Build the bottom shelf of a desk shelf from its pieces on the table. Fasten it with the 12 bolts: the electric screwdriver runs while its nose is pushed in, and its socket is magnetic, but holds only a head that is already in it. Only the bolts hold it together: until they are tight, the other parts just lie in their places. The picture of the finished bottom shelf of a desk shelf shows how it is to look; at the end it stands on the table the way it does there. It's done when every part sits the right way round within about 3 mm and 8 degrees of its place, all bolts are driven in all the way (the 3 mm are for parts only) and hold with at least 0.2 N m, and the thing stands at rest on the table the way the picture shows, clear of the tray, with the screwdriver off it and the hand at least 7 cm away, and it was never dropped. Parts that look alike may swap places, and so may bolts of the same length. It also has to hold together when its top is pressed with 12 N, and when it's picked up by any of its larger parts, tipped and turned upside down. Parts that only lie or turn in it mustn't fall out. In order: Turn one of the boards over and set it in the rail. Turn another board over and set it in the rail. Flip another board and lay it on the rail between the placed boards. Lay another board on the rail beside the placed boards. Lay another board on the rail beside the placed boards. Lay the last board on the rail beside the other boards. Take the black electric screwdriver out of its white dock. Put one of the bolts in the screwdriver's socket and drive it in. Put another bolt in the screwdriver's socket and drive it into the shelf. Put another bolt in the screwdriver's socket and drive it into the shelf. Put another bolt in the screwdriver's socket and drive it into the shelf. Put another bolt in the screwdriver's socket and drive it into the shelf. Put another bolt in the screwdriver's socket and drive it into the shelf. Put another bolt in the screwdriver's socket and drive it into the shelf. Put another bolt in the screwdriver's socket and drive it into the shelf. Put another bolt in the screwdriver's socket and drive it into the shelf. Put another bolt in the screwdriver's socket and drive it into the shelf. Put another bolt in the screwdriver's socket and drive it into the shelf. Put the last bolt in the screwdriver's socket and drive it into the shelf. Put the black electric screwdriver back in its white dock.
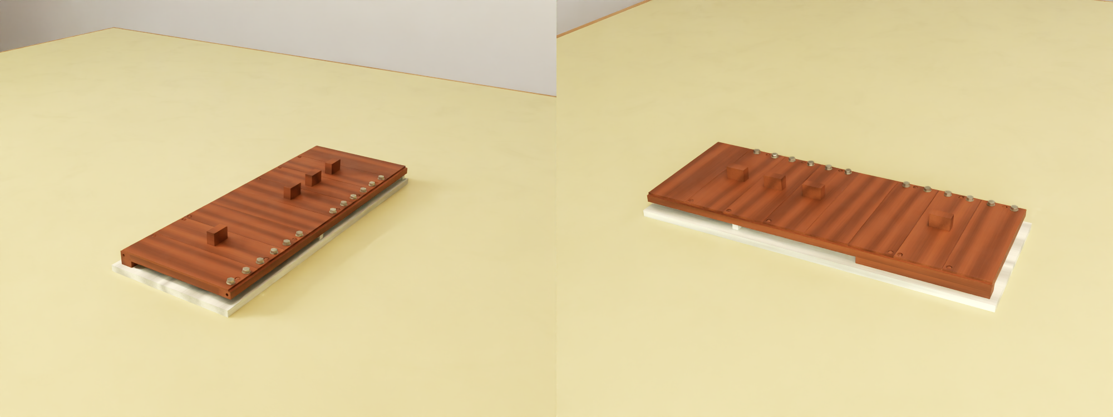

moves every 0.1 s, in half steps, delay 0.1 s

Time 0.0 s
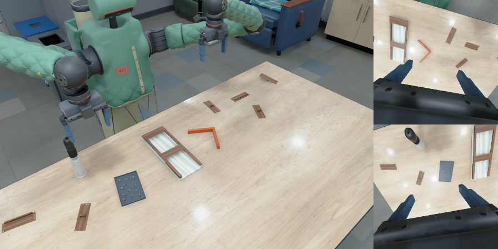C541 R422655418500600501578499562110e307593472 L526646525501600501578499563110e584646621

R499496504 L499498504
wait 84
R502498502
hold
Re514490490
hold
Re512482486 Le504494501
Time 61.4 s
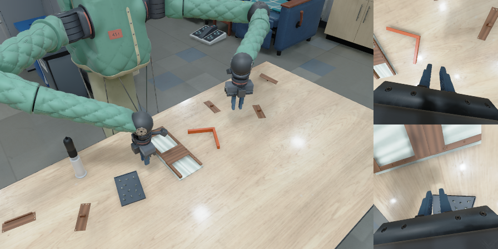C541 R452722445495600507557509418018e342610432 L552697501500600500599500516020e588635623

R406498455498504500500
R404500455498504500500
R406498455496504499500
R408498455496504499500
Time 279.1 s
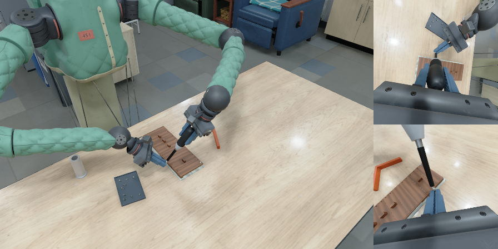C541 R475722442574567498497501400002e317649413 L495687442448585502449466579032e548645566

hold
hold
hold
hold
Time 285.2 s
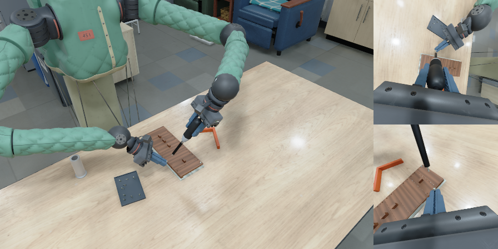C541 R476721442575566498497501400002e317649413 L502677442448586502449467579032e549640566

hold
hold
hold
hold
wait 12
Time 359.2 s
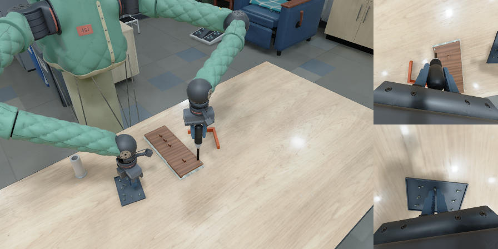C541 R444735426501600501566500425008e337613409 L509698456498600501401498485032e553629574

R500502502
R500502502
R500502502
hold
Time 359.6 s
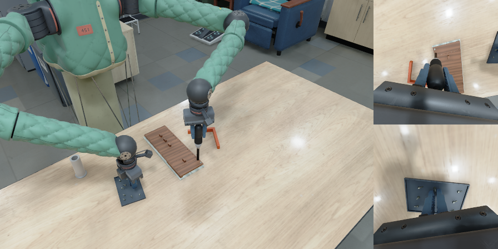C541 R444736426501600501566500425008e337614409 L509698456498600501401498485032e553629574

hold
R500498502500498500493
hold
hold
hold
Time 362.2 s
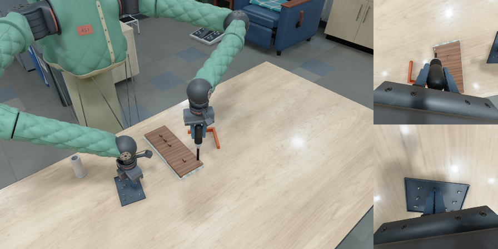C541 R444736426501600501567500426002e337614409 L509698456498600501401498485032e553629574

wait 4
R504484503 L500500502
R507466505500502498500 L499494504
R522456516510502485500 L494494511493500495500
R542456527525502471500 L486498522485500490500
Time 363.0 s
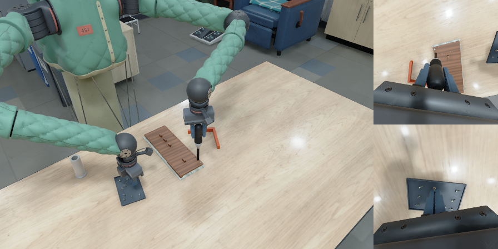C541 R445732427503600502566500425002e336613409 L509697456499600500401499485032e553628574

R559462535534504461500e465542501 L479500529480500485500
R569470539540504453500 L474502535476500482500
R573478541542504450500 L474504537476500482500
R569480539542506452500 L474506535478500484500
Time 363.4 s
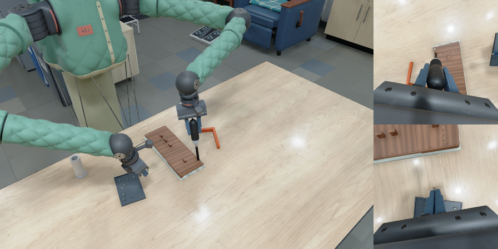C541 R458725434531592526565500424002e327620409 L505698462512598483402509484032e556629582

R565484536537506457500 L475508533478500483500
R558486531532504462500 L477508531480500485500
R546488529522502473500e508572513 L480508527482500487500e502516516
R535490524512502486500 L482510524482500487500
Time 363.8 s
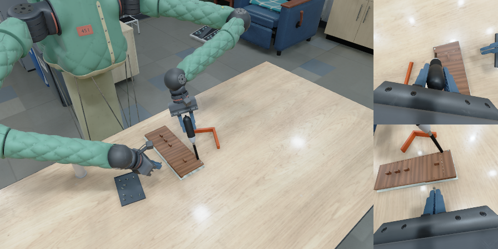C541 R471722441555570546563501422002e322637411 L500700468524591467404519482032e557631589

R522492516505500493500 L487502516487500492500
L492490511
R502498502 L497480506
L497476504
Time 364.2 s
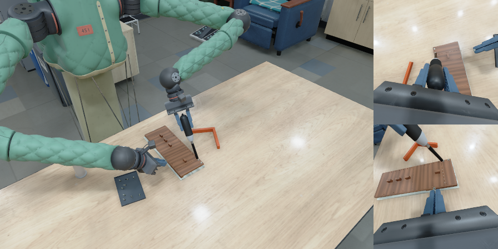C541 R475721443559565548562501422002e323642412 L498700471528587460405522480032e558633592

L497480504
hold
hold
hold
hold
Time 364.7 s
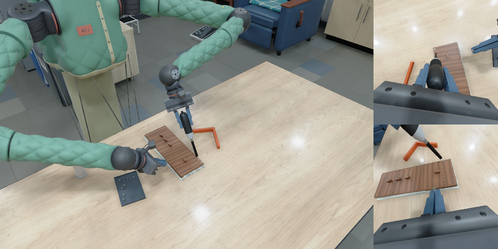C541 R475721443559565548562501422002e323642412 L498697471528587460405522480032e558632592

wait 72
L500484502497498504500
L498464502496492512500
L498454498496482524500e503492509
L497452491496470540500
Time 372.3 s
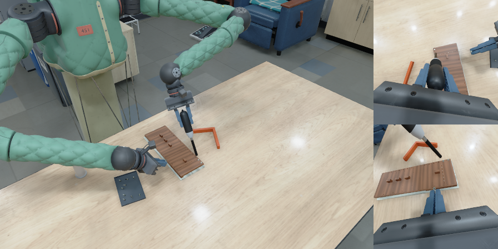C541 R475722443559565548562501422002e323642412 L498694471526588460404518477032e558631594

L496458485497464548500
L497462481496462550500
L497466479498460550500e498516502
L497472479503460549500
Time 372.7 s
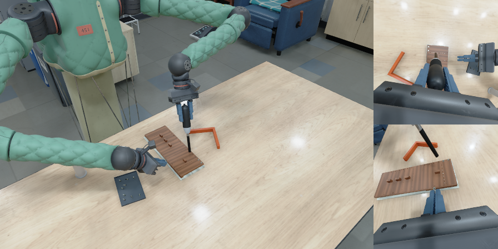C541 R475722443559565548562501422002e323642412 L497686468505592462412486454032e559632597

L493476479507460550500
L491482478509462548500
L491488476511462548500
L491494476515462549500
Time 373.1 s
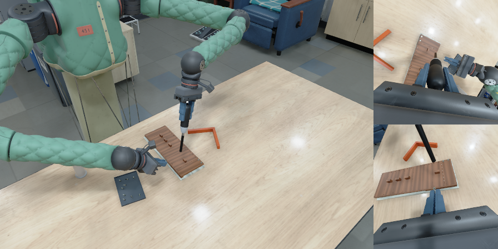C541 R475721443559565548562501422002e323642412 L496682463482592465440462430032e558636597

L488502476514466541500
L481512477512476530500
L479518481507486517500
L482518487
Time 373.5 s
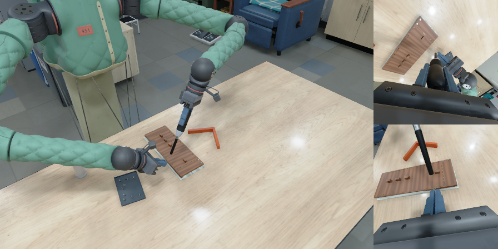C541 R475722443559565548562501422002e323642412 L494682458464588468469456416032e556642594

L489512494500498502500
hold
hold
L500496502
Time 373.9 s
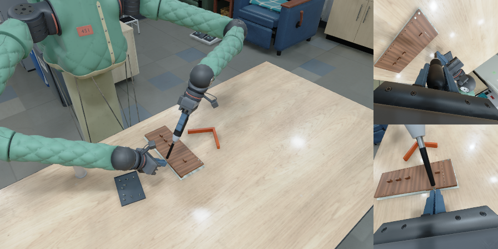C541 R475722443559565548562501422002e323642412 L491686455461586468475457413032e555645592

R500496502
hold
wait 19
L498498502
L496500501
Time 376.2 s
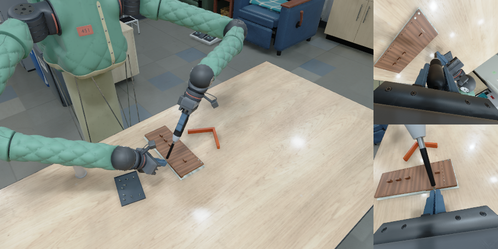C541 R475721443559565548562501422002e323642412 L491687455461586468475457413032e555645592

L494502499
L496502499
L498500502
L498500502493516495500e496500489
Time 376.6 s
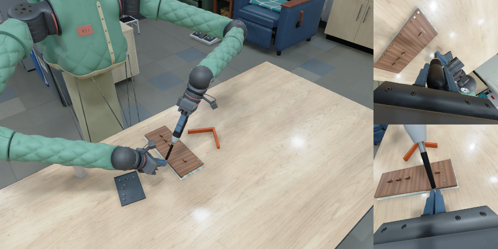C541 R475721443559565548562501422002e323642412 L491688455461586468475457413032e555646591

L498500502476550482500
L498498502464580470500
L497498504458592467500
L497496504457594465500
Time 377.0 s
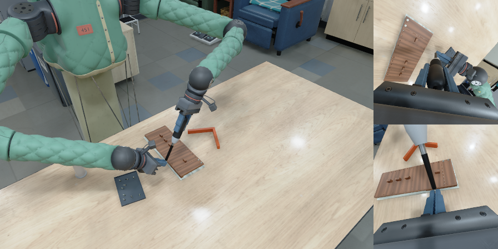C541 R475722443559565548562501422002e323642412 L490688455460586468444450434032e555645591

L497496504458592467500
L499496504458594467500e498502490
L499496504458592467500
L499496504458592467500
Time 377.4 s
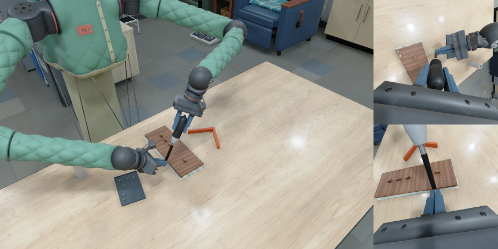C541 R475721443559565548563501422001e323642412 L490688455460586468409460505032e555646592

L497496504457596465500
L497498504459594465500
L499496504471564477500
L500496502489526492500
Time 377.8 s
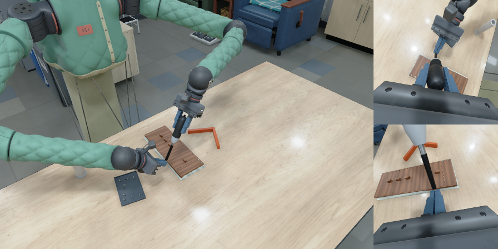C541 R475721443559565548563501422001e323642412 L489688455460586468430494571032e555646592

hold
hold
hold
hold
hold
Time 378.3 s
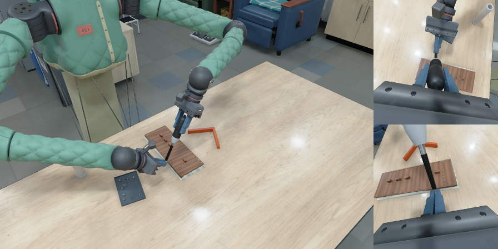C541 R475721443559565548563501422002e323642412 L489688455460586469439500579032e555646592

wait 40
R500498502500502500514
R500498502500502500507
hold
hold
hold
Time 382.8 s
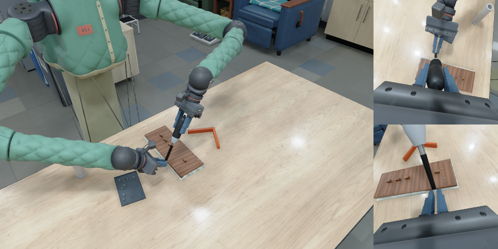C541 R475722443559565548562501421008e323642412 L489688455460586469439500579032e555646592

hold
R492502497498498500500 L505490507
R484512487496498499500 L516478515502498500500
R473514478484492498500 L524472516508488499500
R468510469466482495500 L526476514521470497500e504468484
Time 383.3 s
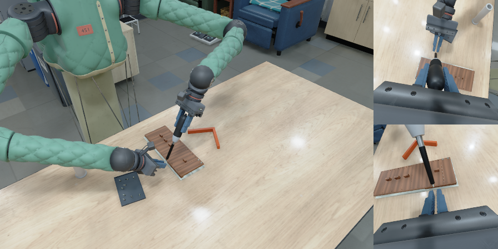C541 R474722442559566547563500422008e322643412 L490687456460586469439499579032e555645593

R467504467452472495500 L526484512531458495500
R470500469448468496500 L525488508533452493500
R474500472448466496500 L523494508532450491500
R474498470450464498500 L521496507530448488500
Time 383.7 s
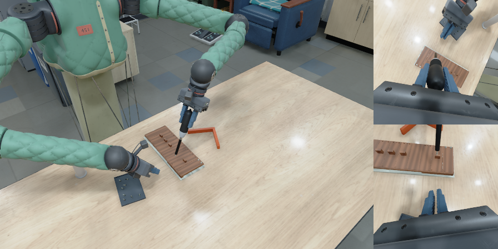C541 R467725436555575538573479435008e319636411 L496684458469592476422489561032e556638590

R474498472449464500500e515464492 L521498507528448488500
R472498471451464503500 L519502505524448488500
R472496473452462507500 L519508505522446485500
R474496472452462509500 L517512505521446483500e489484456
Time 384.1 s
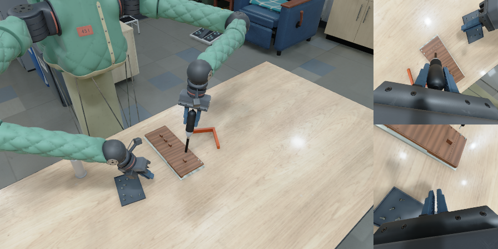C541 R461726428547586519587459473008e319628410 L502685459485598489403488519032e556633584

R474498472454460509500 L515520506517456484500
R474500474456460511500 L515526508510474489500
R474500472455460515500 L513528510505488495500
R474498472457458518500 L507524507
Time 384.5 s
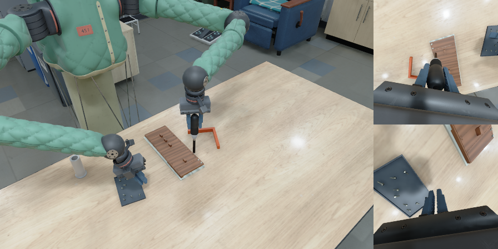C541 R455726422538593500592463514008e320621409 L506690460498600499401498487032e554631578

R474498472459458518500e533472497 L501516504
R474502474460460520500
R476508474465466519500
R476516474473474516500
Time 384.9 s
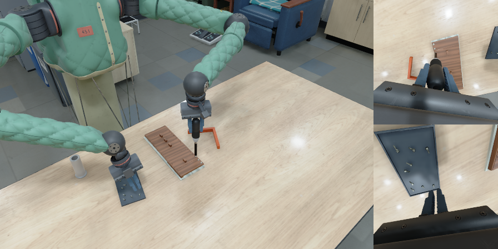C541 R450727415528594481585485551008e324614409 L507694460499600500401499485032e554633578

R479522481484484512500
R489520490493492505500
R496516499
hold
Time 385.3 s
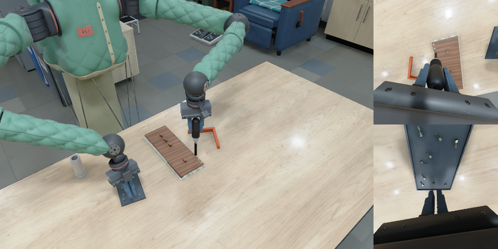C541 R446731411523593473577499563008e326614409 L506694460499600500401499485032e554633578

hold
hold
hold
hold
hold
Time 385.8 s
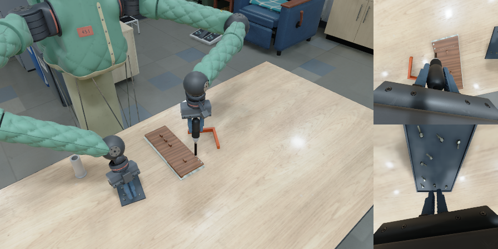C541 R446732411523593473577499563008e326614409 L506694460499600500401499485032e554633578

hold
hold
hold
hold
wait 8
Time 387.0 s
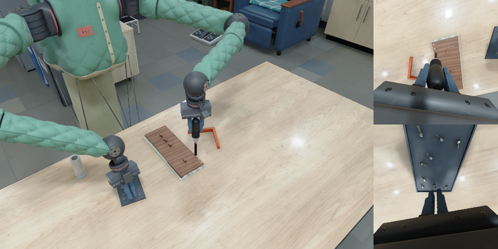C541 R446732411523593473577499563008e326614409 L506694460499600500401499486032e554633578

hold
hold
hold
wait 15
L500498502
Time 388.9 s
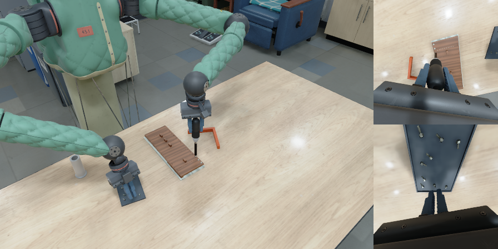C541 R446732411523593473577499563008e326614409 L506694460499600500401499486032e554633578

L500500500
L500500502
L500500502
L500502502
